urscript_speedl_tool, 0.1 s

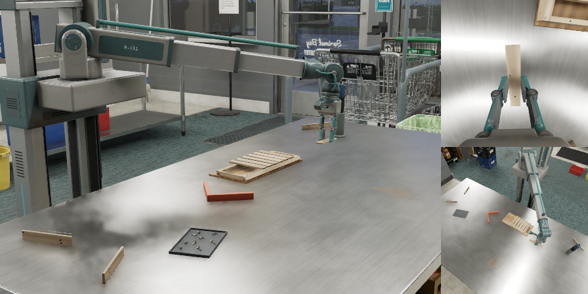R 367 510 2110, -6 100 -7, -85 -1 52, 23. Base. Camera 578, 0 25 97, 100 1 0

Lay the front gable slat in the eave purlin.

speedl(in_tool([0.054, 0.113, 0.016, -0.06, 0.02, -1.16]), a=5)
rq_move(203)
set_base([0.000, 0.000, 0.00])
